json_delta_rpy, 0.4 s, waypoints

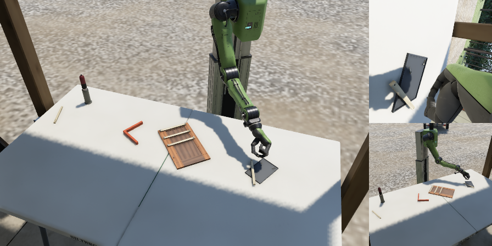R 692 -174 80, 65 -57 -50, 53 81 -24, 0, tips 18 39 106, 19 51 108, 7 43 69, -10 41 61. Base. Camera 1603 -795 1197, -73 20 -65, 27 96 -1

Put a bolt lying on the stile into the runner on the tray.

{"arm": {"position": {"x": 0.8, "y": 1.3, "z": 0.1}, "rotation": {"roll": 0.1, "pitch": 0.0, "yaw": 0.1}, "thumb": {"thumb_x": 0.4, "thumb_y": 1.8, "thumb_z": -0.8}, "index": {"index_x": 0.7, "index_y": -2.9, "index_z": -2.0}, "middle": {"middle_x": 0.0, "middle_y": 0.0, "middle_z": 0.5}, "ring": {"ring_x": 0.0, "ring_y": 0.0, "ring_z": 0.3}}, "base": {"forward": -0.1, "left": 0.0, "turn_left": 0.0}}
